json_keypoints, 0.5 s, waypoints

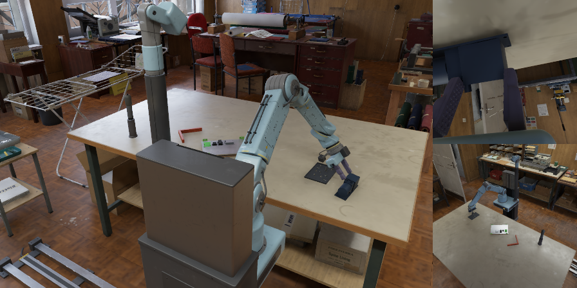R 597 -200 818, -8 -64 -77, 99 -13 1, 49. Base. Camera -696 -410 1543, 75 49 -44, 54 -84 -2
{"arm": {"points": [605.8, -123.6, 910.4, 562.2, -195.5, 818.1, 631.0, -204.4, 818.6]}, "base": [0.0, 0.0, 0.000]}

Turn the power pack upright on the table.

{"arm": {"points": [607.4, -111.0, 900.4, 568.5, -190.7, 815.0, 623.2, -198.2, 814.9]}}
